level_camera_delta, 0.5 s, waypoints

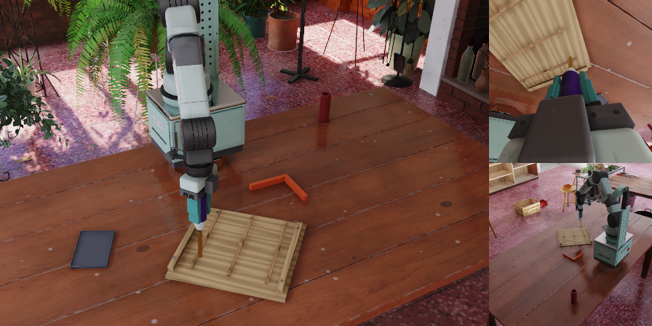R -96 886 1166, -1 100 0, -46 0 -89, 35. Camera 1068, 1 54 84, 100 -2 0

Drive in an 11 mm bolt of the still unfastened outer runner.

R482508508500500500490
